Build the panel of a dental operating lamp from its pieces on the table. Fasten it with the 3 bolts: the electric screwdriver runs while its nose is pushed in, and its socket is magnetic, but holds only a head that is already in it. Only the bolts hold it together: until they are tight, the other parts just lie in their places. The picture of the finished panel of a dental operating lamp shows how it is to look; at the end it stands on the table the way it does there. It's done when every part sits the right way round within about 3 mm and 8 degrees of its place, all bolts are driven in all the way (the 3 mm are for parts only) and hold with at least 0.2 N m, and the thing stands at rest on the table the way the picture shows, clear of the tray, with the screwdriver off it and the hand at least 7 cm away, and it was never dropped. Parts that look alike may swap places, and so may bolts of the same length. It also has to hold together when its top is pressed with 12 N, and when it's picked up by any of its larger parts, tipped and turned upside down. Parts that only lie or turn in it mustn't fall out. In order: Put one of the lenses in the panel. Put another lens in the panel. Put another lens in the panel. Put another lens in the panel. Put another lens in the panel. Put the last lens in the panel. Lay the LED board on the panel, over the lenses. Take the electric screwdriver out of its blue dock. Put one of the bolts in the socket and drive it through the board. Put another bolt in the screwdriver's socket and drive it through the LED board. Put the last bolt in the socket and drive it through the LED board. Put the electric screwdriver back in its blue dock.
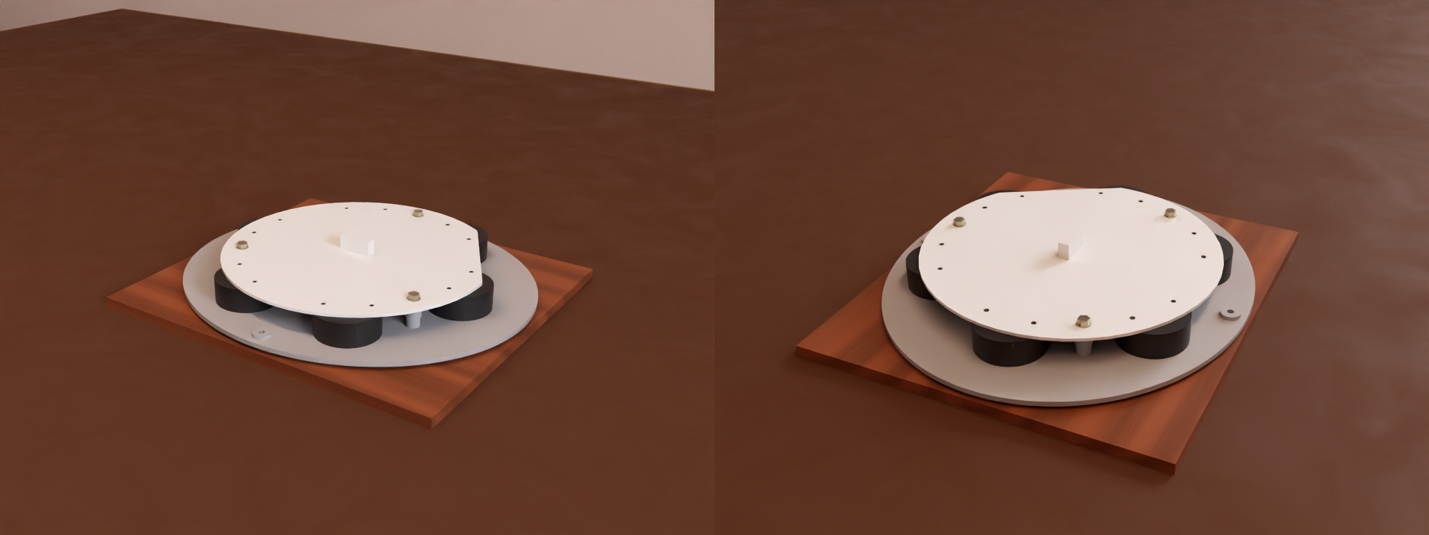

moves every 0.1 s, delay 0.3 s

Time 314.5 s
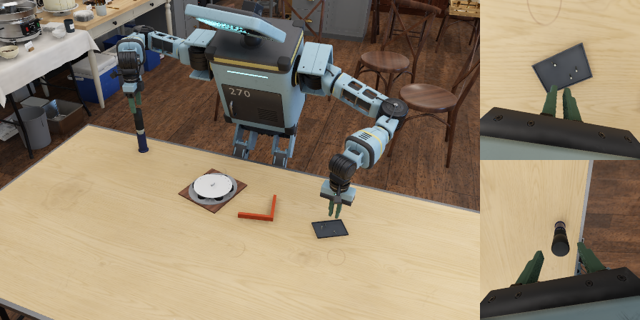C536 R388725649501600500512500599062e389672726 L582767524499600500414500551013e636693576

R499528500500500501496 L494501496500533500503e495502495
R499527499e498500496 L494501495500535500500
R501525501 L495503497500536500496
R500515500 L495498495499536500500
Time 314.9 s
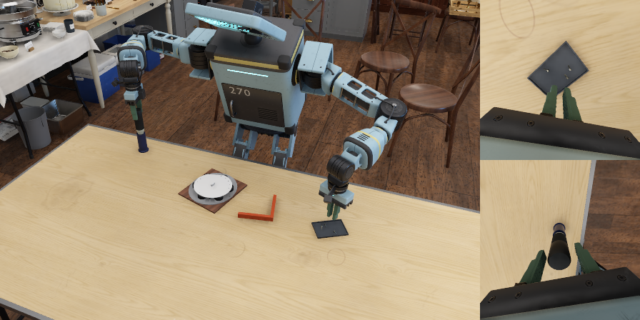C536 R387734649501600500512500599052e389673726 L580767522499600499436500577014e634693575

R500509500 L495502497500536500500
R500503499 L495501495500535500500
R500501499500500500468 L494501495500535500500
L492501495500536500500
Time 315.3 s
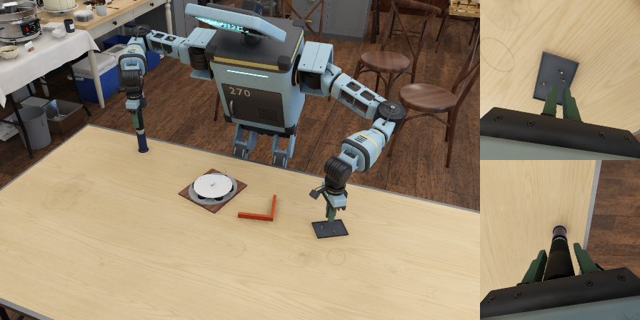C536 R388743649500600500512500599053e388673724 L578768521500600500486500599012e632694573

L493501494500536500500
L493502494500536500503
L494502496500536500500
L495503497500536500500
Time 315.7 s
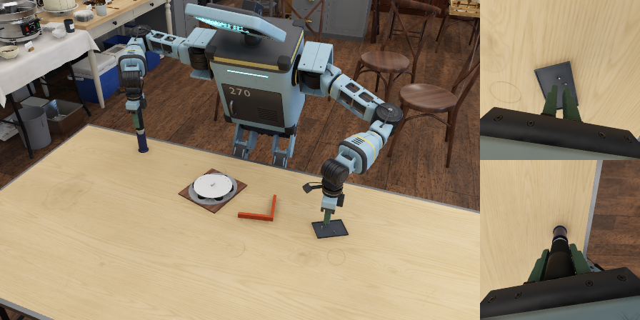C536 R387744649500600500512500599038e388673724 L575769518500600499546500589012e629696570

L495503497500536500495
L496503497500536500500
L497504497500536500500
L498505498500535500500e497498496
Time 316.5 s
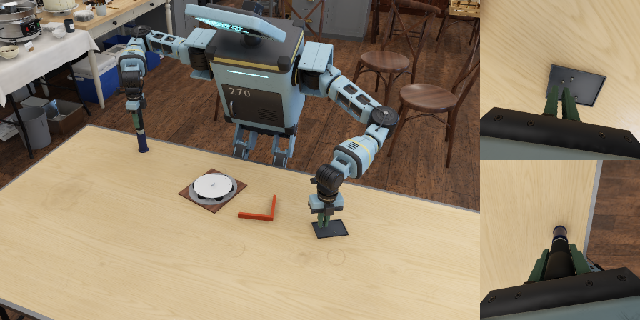C536 R387744649500600500512500599038e388673724 L571772516500600499600500507009e625697568

L500502501500506500500
hold
hold
hold
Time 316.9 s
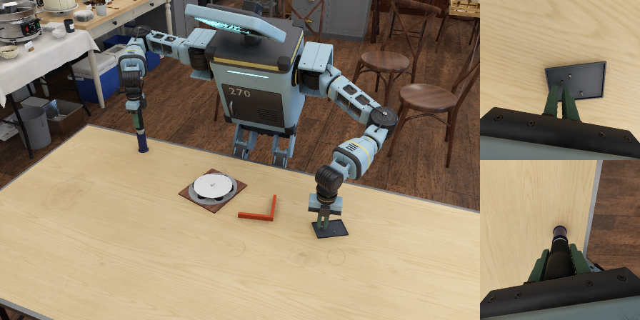C536 R387744649500600500512500599038e388673724 L571773516500600499597500478009e624697567

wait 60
L501503499500497500500
L501506499500494500500
L500509499500493500500
L500509500499494500500
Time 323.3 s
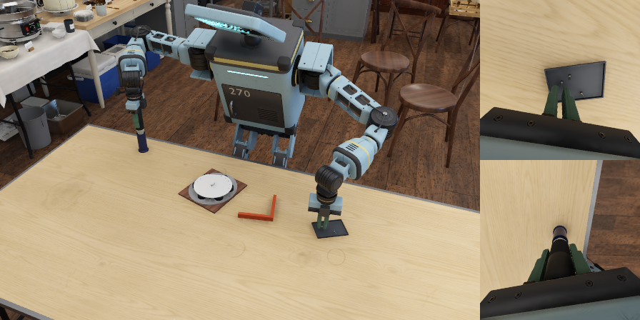C536 R387744649500600500512500599038e388673724 L571773516500600499598500478009e625697567

L500506500
L500503500500499500500
L500501500
hold
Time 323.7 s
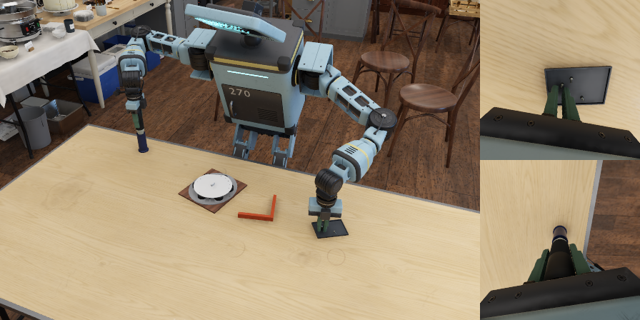C536 R387744649500600500512500599038e388673724 L571777516500600499599500487009e624698567

L500500500500500500491
hold
hold
hold
hold
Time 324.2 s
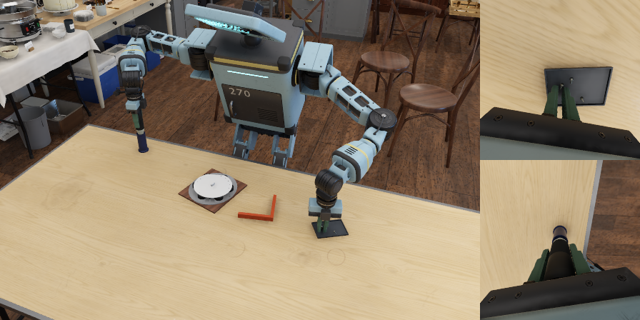C536 R387744649500600500512500599038e388673724 L571777515500600499599500488002e624699567

hold
hold
hold
hold
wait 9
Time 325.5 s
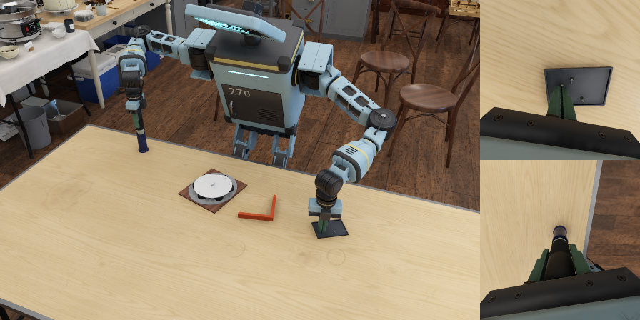C536 R387744649500600500512500599038e388673724 L571777515500600499599500488002e624699567

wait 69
R500496500 L500496501
R500489500 L500491501501499501500
R500476500 L500491501
R500464501 L501496501
R500458500
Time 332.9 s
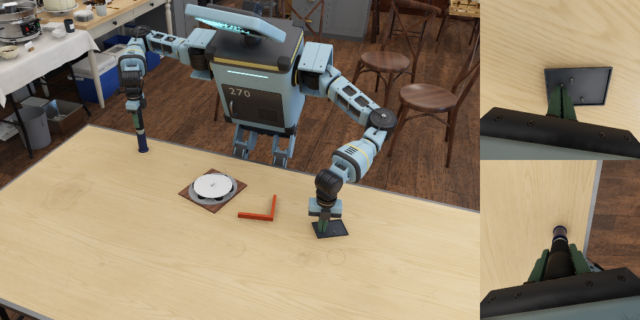C536 R387744649500600500512500599038e388673724 L571776516500600499599500488002e624698567

R501456499
R509462493500496500500
R520471485500491500500
R530483477501486500500
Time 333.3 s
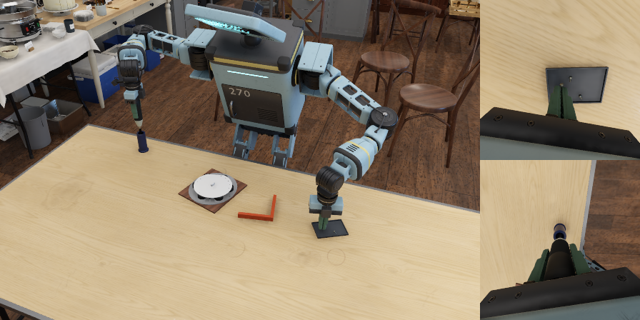C536 R387730649500600500512500599038e389672726 L571774516499600500599501489002e625697567

R537494471501483500500 L500500500
R538500469500483499500 L497488501501499502500
R538501470499483499500 L493471503502498504500
R538500471499482500500 L482468510506494508500
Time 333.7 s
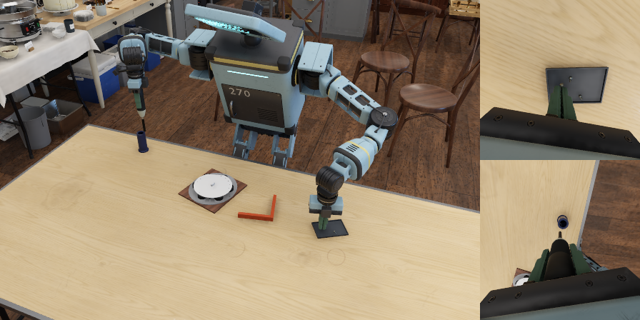C536 R395717643500600501499499600038e384673718 L571774516499600500599501489002e625697567

R538500471500482500500e490504442 L468476518511489513500
R538500470500482499500 L458487524513487515500
R537499469500483500500e499502440 L455496526513488515500
R537500471500483500500 L455501528514489514500
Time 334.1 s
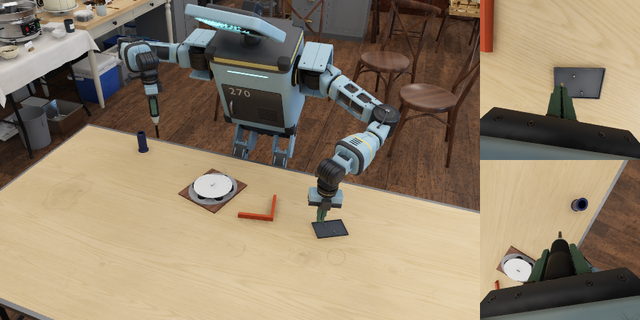C536 R414718628500600500469500595038e375677689 L565763519490599506599510496002e626694568

R538499472500482500500 L455498527515489514500
R538500472500482499500e512501443 L454498527516489514500
R538499470500483499500 L454498527516489513500e491514496
R538498470499483500500 L454499528516490512500
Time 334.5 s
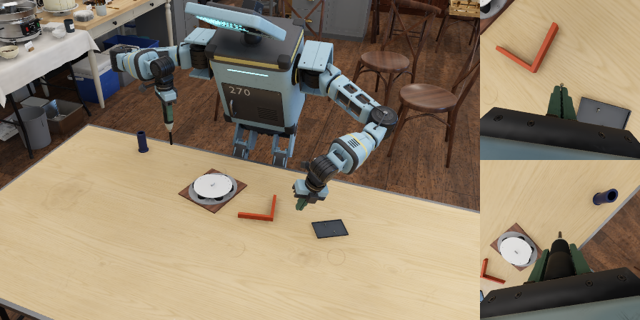C536 R430718614500600501445499583038e376679662 L546761531467592522594530518002e622698567

R539497469499482500500 L454498526516490512500
R539500471500482500500 L455501528518491512500
R538499472500483500500e528496458 L456498527518492512500
R538499472499483499500e529486464 L457498526518492511500
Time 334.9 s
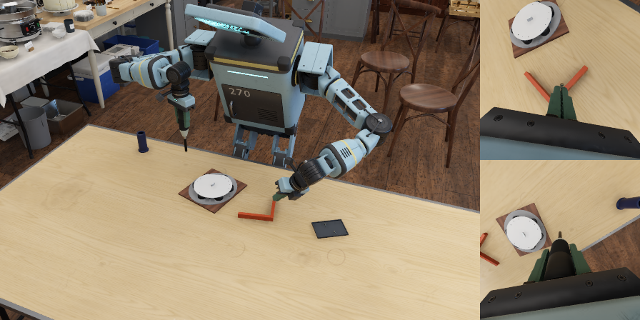C536 R447718601499600501424499566038e385678638 L525760544446576536582539542002e617706566

R538499471499482499500 L458498526519493511500
R537499470499482500500 L457496526520494511500
R537501470500483500500e536497469 L458497526520495510500
R534500473500484500500 L463496523517496509500e479522505
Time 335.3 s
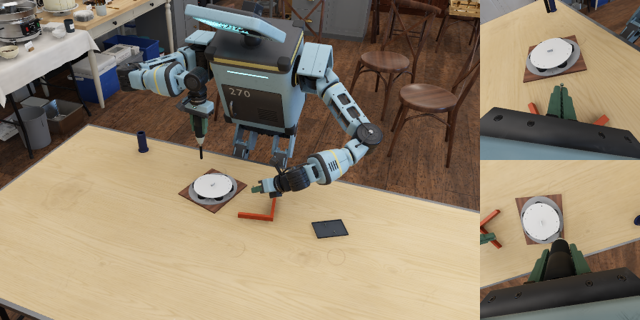C536 R464718588500600500410500543038e398675620 L506760556430553547569536562002e610716566

R528499478500487500500 L470497519513497506500
R517499486499492499500 L481497512508498504500
R507500493499496499500 L491499506504499502500
R502499498 L497499503
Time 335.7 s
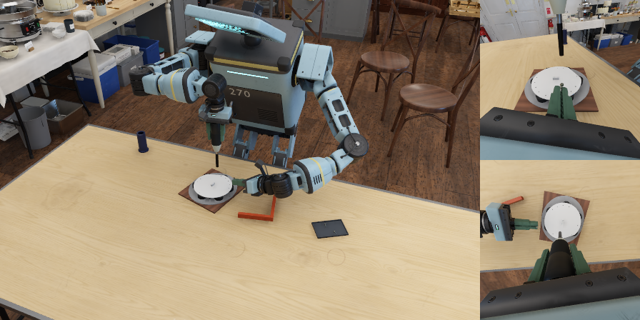C536 R478719576499600501402499521038e410674610 L491759566421531554561527574002e602725568

R501499499
R501499499 L500500501500500500500
hold
hold
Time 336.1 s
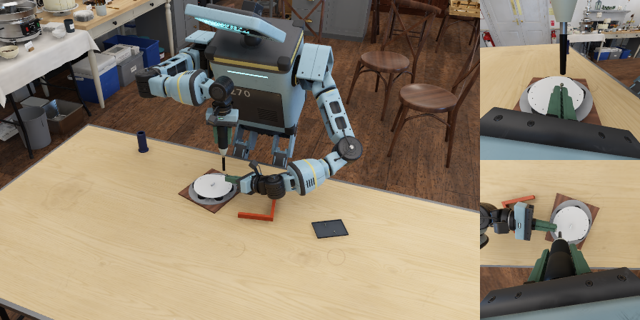C536 R483719572500600500401500513038e415674607 L485758569419523554559523578002e598728569

hold
hold
hold
hold
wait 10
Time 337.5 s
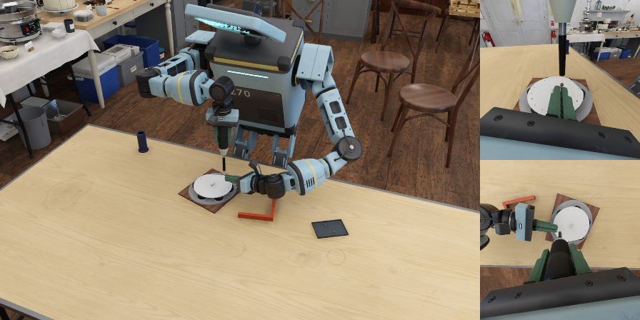C536 R483719572500600500401500513038e415674607 L485758570419523554559523578002e598728569

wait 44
R502500498
R506502494 L501500501
R507504493
R505505496
R502504498
R501502500
R500501500
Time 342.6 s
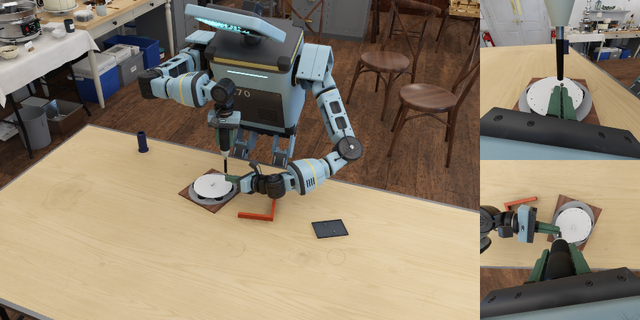C536 R485720570500600500401500513038e417675606 L485758570419523554559523578002e599728570

R500501501
hold
R501500502
hold
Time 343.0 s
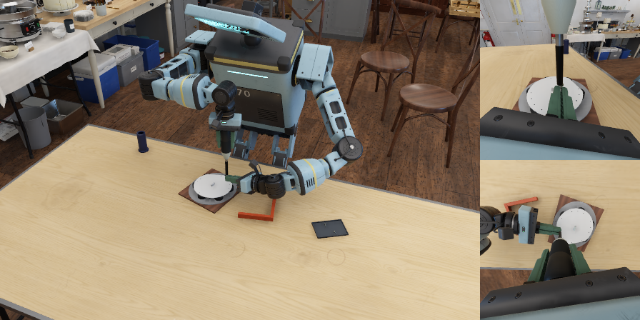C536 R485722569500600500401500513038e418676605 L485758570419524554559523578002e599728570

R501500501 L500498500
R501500501 L500498500504500498500
L501498501509500495500
L501499502511500493500
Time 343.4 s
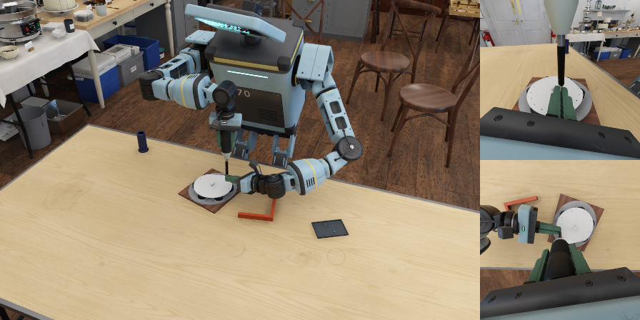C536 R486722570500600500401500513038e418676605 L485758570419524554559523578002e599728570

L501499502512500492500
L501499502509500494500
hold
R500500500 L500499501501500500500
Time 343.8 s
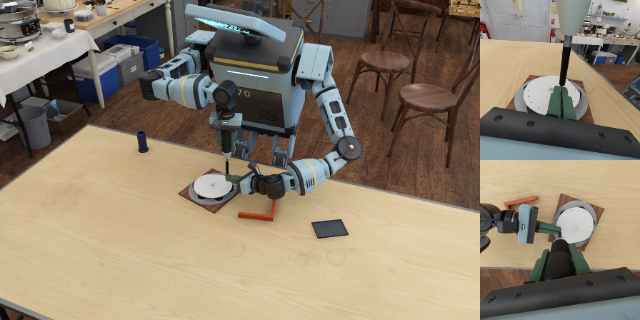C536 R486722570500600500401500513038e418676605 L486758570421524557560510579002e598727569

L500499500
hold
hold
hold
hold
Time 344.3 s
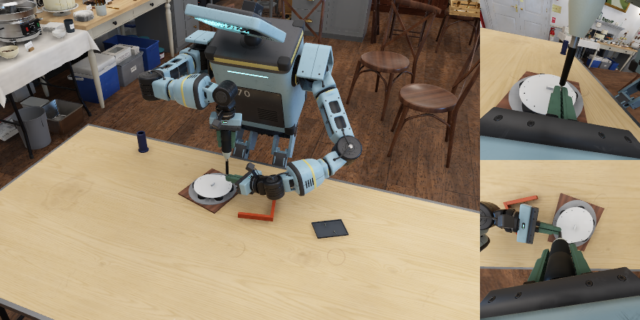C536 R486722570500600500401500513038e418676605 L486758570422524558560501580002e597727568

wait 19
R500500500500501500500
R500500500500513500500
R500500500500528500500
R499501500500534500500
R499501501500535500500
R500500501500535500500
R500500501500535500500
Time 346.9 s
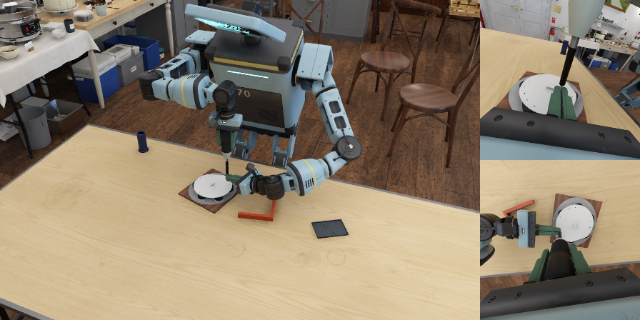C536 R486722570500600500406500534038e418676605 L486758570422524558560501580001e597727568

R500500501500536500500
R500501501500536500500
R500500501500535500500
R500500501500534500500
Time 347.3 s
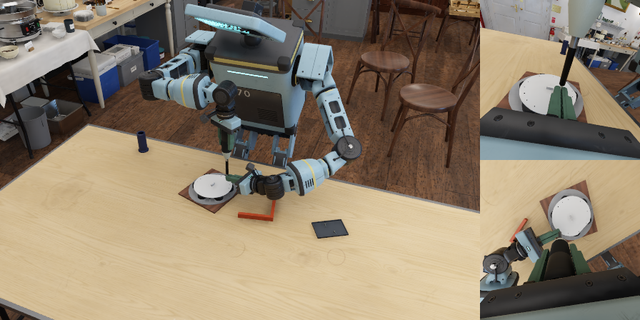C536 R486722570500600500436500577038e418676605 L486758571422524558560501580001e597727568

R500500500500522500500
R500500500501508499500
hold
hold
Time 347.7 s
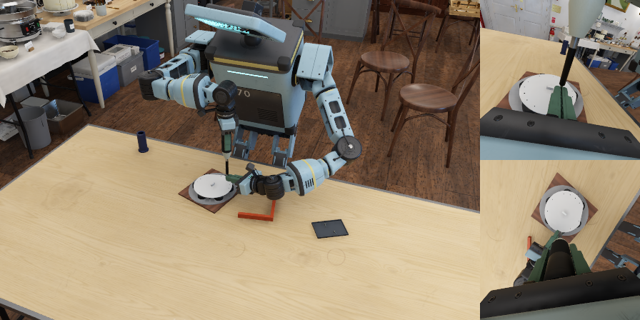C536 R486722570500600500489500599038e418676605 L486758571422524558560501580001e597727568

Re501506500 L500499500
hold
hold
hold
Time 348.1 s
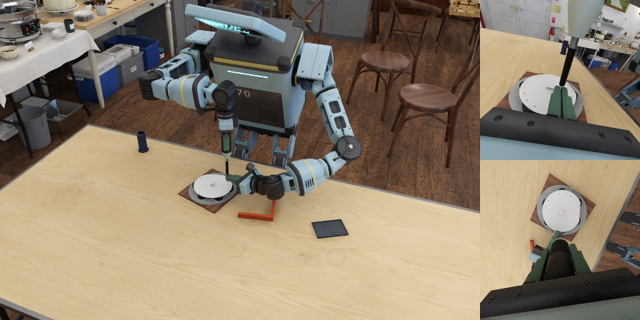C536 R485722570500600501492499600038e418676605 L486758571422524558560501580001e597727568

R500500500500500500500
hold
hold
hold
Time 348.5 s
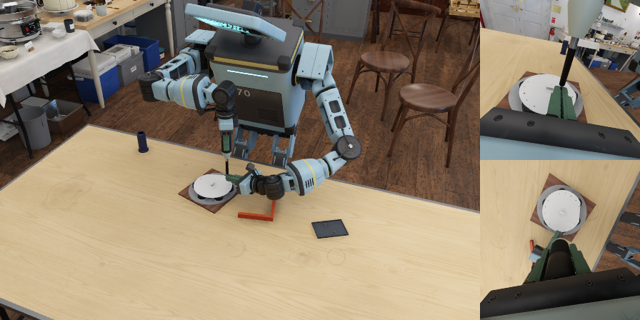C536 R486722570500600501492499600038e418677605 L486758571422524558560501580002e597726568

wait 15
R500500501500490500500
R500500500500476500500
R500501500500467500500
R501500500500465500500
R501500500500465500500
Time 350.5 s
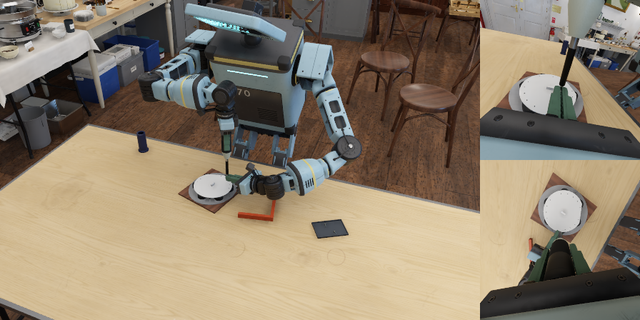C536 R485722570500600500475500597038e418677605 L486758571422524558560501580001e597726568

R501500499501464500500
R500500499501464500500
R500500500500465500500
R501500500500465500500
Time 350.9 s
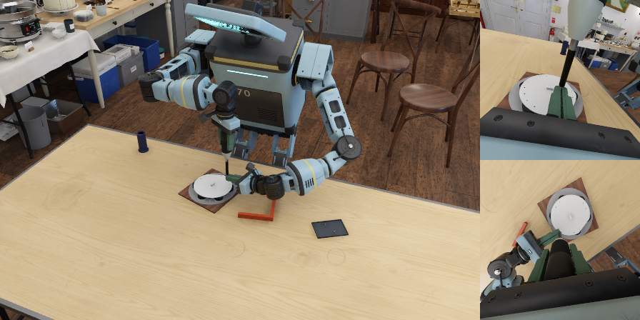C536 R486722570500600500433500575038e418677605 L486758571422524558560501580001e597726568

R501500500500465500500
R501500500500474500500
R500500500500488500500
hold
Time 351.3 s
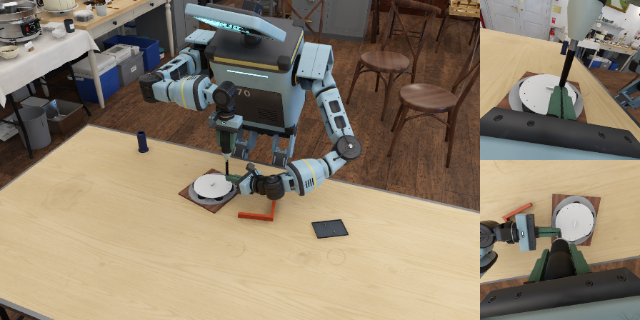C536 R486722570500600501403500523038e418678605 L486758570422524558560501580002e597726568

hold
hold
hold
hold
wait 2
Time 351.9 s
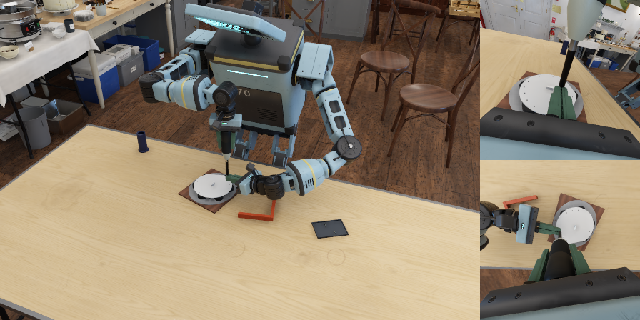C536 R486722570500600501401500513038e418678605 L486758570422524558560501580001e597726568

hold
hold
hold
hold
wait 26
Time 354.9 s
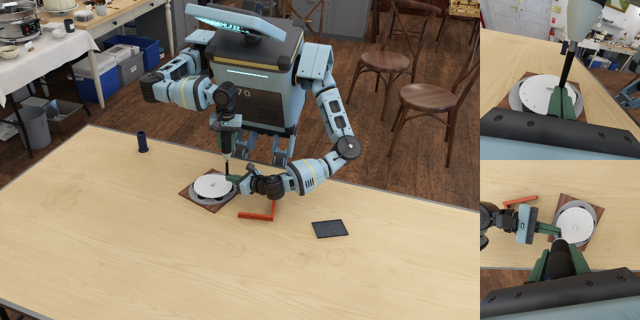C536 R486723570500600501401500513038e418678605 L486758570422523558560501580001e597726568

hold
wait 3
L500500500500500500515
L500500500500500499511
hold
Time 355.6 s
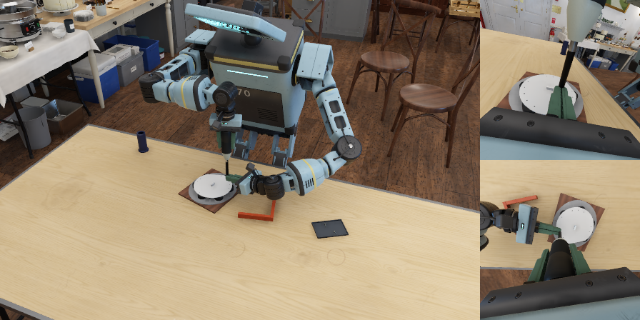C536 R486723570500600501401500513038e418678605 L486758570422523558560501580001e597726568

L500500500500500500500
hold
L503501499
L507502496
L503504496497500496500
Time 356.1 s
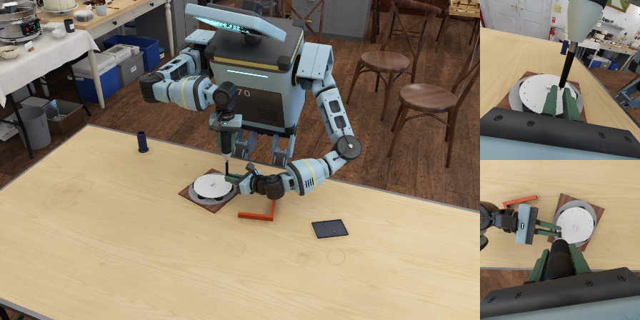C536 R486723570500600501401500513038e418678605 L486758570422524558560500580012e597726568

L493507499493500490500
R497499502 L485510503490500486500
R492500504 L480512507489500485500
R485502508 L481514507491500489500
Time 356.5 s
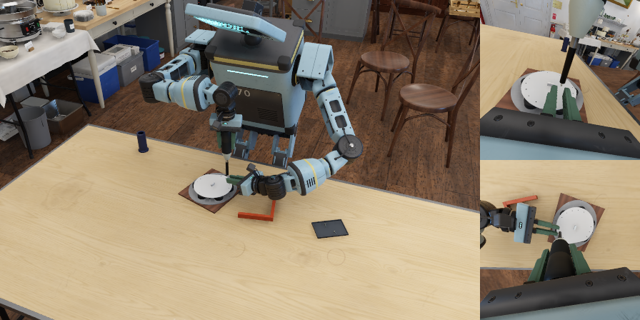C536 R486723570500600501401500513038e418678605 L487759569424529557560500580012e598725567

R478503512 L486515506496500495500
R474504514 L492512504
R472505514 L497506503
R471506514
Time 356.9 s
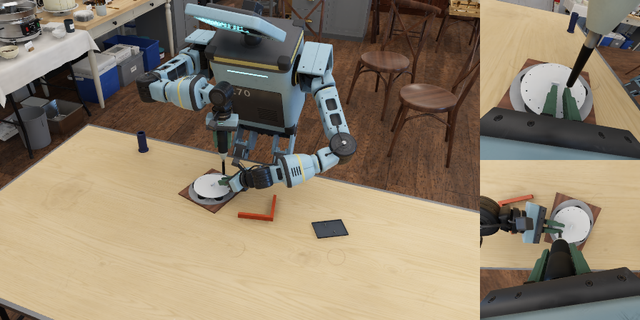C536 R480724573500600500401500513038e412679609 L478766572431550552560500580012e589720561

R472507514
R474509514
R477510512
R482511509
